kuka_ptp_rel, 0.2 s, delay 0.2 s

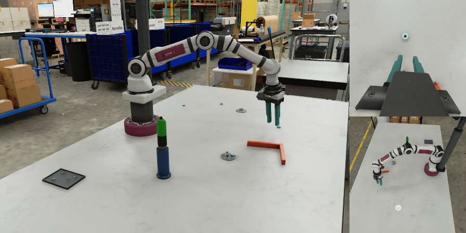R joints -21 64 54 -7 64 -67, 525 236 52, 7 18 -98, 91 -42 -1, 30. Camera 748 -943 504, -49 80 -35, 86 51 -3

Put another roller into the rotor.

PTP_REL {A1 -1.30, A2 6.98, A3 -12.14, A4 -3.04, A5 6.69, A6 -1.11}
